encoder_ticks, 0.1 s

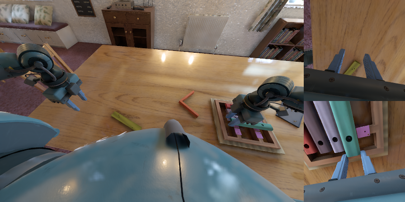R joints 80 72 -93 119 -99 80 138, 376 -308 64, 0 1 -100, -100 0 0, 31. L joints 42 94 -45 131 -89 86 -52, 302 368 133, 0 0 -100, 100 0 0, 46. Torso joints 331. Base. Camera 102 13 491, 59 11 -80, 18 -98 0
2953,2863,993,3401,927,2959,3621,31,2530,3122,1533,3542,1031,3024,1460,46,331,0,0,2048

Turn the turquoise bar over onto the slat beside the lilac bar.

2939,2857,987,3396,912,2944,3625,0,2530,3122,1533,3542,1031,3023,1460,46,331,0,0,2048
